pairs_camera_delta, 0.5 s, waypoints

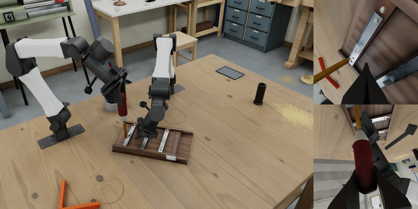R -131 -13 987, 71 66 26, 23 -56 80, 35. L -85 134 1103, -51 82 26, 84 40 37, 0. Camera 782, -2 -82 -58

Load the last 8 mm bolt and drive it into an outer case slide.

R: position x=-1 y=+9 z=+1 rotation rx=-0.1 ry=-0.1 rz=+0.1 grip=-5 | L: position x=+0 y=+0 z=+0 rotation rx=+0.0 ry=-0.3 rz=-0.2
